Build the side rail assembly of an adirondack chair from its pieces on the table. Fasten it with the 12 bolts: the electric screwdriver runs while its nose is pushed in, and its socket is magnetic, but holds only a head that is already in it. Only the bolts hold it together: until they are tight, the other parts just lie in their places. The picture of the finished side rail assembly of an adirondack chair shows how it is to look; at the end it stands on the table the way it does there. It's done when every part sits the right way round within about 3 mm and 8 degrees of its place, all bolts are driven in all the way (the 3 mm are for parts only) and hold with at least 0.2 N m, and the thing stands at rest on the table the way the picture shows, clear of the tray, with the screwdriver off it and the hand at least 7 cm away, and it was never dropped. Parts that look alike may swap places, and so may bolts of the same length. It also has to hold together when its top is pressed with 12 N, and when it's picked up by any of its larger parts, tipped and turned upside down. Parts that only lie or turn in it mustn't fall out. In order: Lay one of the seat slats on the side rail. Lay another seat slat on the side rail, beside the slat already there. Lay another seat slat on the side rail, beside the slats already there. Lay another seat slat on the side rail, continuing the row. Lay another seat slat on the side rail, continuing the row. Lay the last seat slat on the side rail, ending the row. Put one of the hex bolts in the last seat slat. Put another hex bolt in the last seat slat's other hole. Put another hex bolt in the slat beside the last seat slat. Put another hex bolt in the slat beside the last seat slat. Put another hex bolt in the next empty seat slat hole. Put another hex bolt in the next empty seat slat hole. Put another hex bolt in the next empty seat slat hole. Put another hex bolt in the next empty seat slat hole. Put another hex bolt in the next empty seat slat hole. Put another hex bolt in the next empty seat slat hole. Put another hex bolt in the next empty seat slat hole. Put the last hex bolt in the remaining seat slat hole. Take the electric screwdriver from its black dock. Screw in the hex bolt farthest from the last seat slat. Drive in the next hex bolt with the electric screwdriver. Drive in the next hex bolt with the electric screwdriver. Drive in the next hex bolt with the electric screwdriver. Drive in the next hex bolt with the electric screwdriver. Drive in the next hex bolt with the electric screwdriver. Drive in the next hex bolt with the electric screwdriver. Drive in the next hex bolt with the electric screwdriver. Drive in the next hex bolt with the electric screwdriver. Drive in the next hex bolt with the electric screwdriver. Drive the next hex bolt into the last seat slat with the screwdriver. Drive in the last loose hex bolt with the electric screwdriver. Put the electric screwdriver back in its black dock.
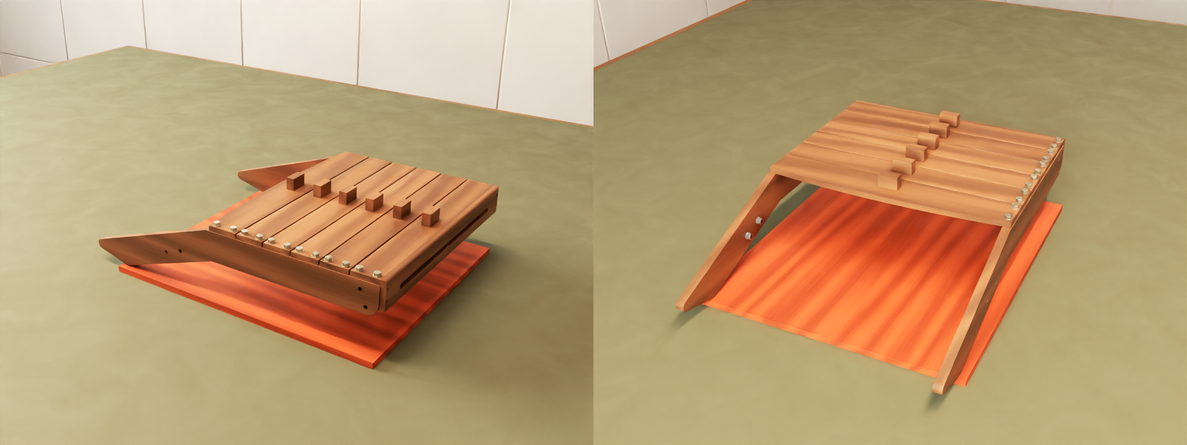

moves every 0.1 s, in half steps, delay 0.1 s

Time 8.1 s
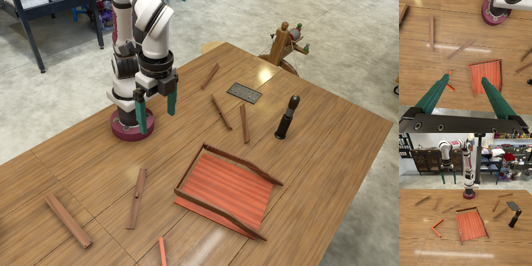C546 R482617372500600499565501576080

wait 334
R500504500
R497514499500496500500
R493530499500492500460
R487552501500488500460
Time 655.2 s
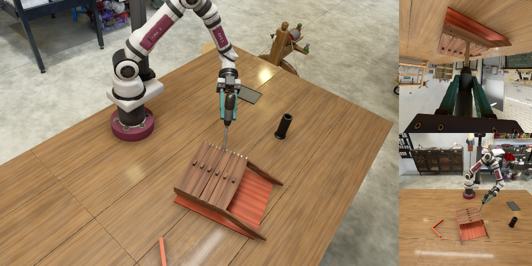C546 R534658423498536407600501498029

R500484496502500499500
R499482489508500498500
R499484482515500498500
R502484476523498496500
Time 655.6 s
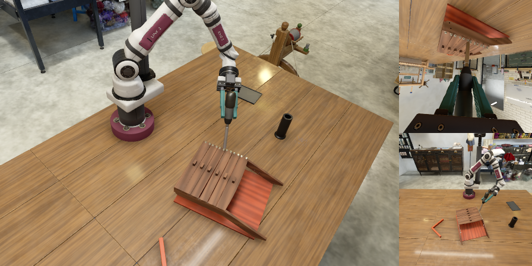C546 R534655422498537407600500498029

R502484462535498494500
R502482455542500492500
R503484461535500494500
R503488473524498493500
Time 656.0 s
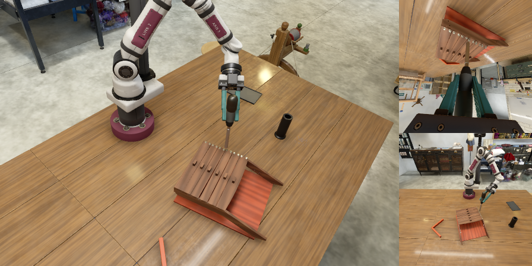C546 R535652415500559419600497498029

R501492486511498496500
hold
hold
hold
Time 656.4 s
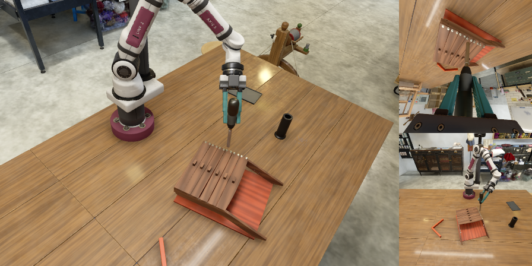C546 R535650411503568427600494499029

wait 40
R500500500
R498504501
R498506501
R498508501
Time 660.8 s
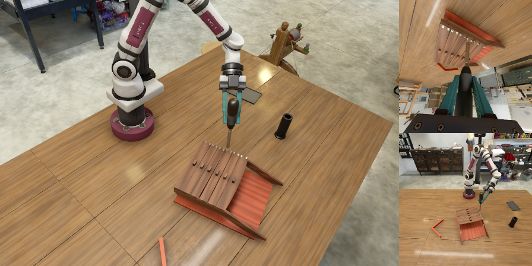C546 R535651411503568426600494498029

R498510501
R498510501
R499510503
R499508503
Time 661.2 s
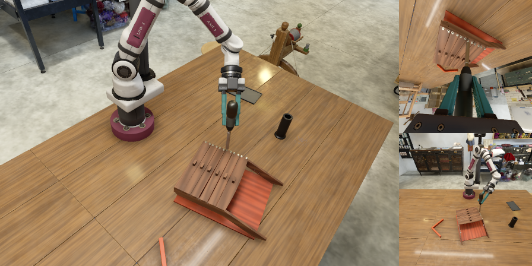C546 R535653411503568426600494499029

R500506500503500501500
R500506500
R500504500
R502504499499500503500
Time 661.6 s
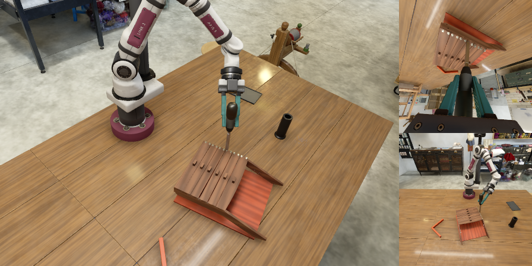C546 R535655411503568427600494498029

R505504497502500503500
R505504497503500505500
R505502497503500505500
R504504495502500503500
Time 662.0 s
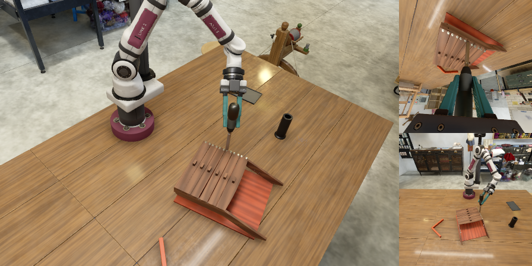C546 R536655411500569428600498498029

R506504494502500503500
R507502496502500503500
R505504497502500503500
R502506499
